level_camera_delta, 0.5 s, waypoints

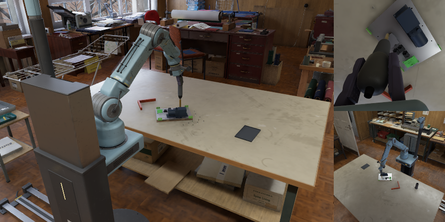R 68 574 1552, 23 97 -9, -36 0 -93, 34. Base. Camera 1543, -1 44 90, 100 2 0

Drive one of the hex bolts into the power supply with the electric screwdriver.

R500503500500500499485 B500500500
